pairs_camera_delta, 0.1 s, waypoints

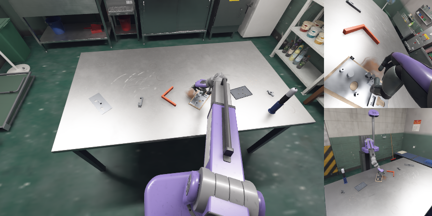R 265 -113 1114, 8 51 86, -78 -50 37, 7, tips 17 29 103, 18 66 105, 6 36 86, -9 32 79, -18 32 70. Base. Head -6 55. Camera 894, 0 -57 -82

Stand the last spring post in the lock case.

position x=+2 y=-7 z=-6 rotation rx=-0.5 ry=-0.7 rz=+0.1 grip=+1 thumb thumb_x=+0 thumb_y=-1 thumb_z=+0 index index_x=+0 index_y=+0 index_z=+0 middle middle_x=+0 middle_y=+0 middle_z=+0 ring ring_x=+0 ring_y=+0 ring_z=-1 little little_x=+0 little_y=+0 little_z=+1 | base forward=+0 left=+0 turn_left=+0.0 | head pan=+0.3 tilt=+0.0
